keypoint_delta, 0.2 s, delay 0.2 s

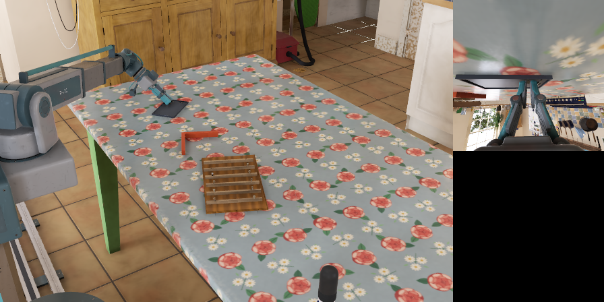R -257 892 1987, 69 70 -15, 21 0 98, 6. Base. Camera 914, -1 50 87, 100 2 0

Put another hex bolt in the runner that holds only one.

R516457468490511513490508504
